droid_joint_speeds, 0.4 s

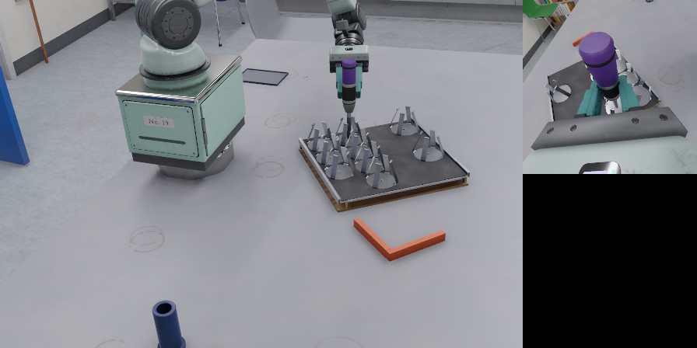R joints -51 56 -2 102 -47 73 -20, 362 146 159, 21 -84 -50, -97 -25 0, 32. Camera 714 -1230 812, -34 78 -52, 93 36 -7

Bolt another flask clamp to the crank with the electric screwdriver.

[-0.01, 0.02, 0.00, -0.01, 0.01, 0.00, 0.01, 1.00]
